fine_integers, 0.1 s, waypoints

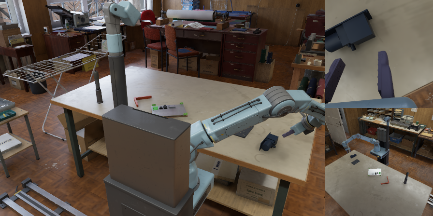R 577 -348 855, 23 61 -76, 94 -35 0, 55. Base. Camera -696 -410 1543, 75 49 -44, 54 -84 -2
57677,-34783,85471,-21612,-14907,-7916,5539,0,0,0

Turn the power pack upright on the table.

57867,-34305,85523,-19912,-15712,-8106,5541,1,53,0
